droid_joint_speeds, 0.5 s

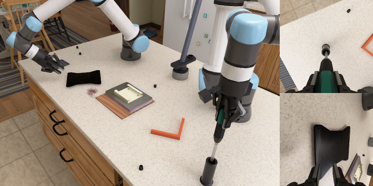R joints -18 37 79 72 81 99, 598 -412 87, -62 35 -70, -61 35 71, 24. L joints -36 -7 103 96 90 -57, 494 568 303, 0 -1 -100, -37 -93 1, 29. Camera 1036 817 761, -54 -62 -57, -76 65 1

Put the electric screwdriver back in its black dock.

[0.00, 0.00, 0.00, 0.00, 0.00, 0.00, 0.72, -0.01, 0.06, 0.29, 0.35, 0.00, -0.01, 1.00]
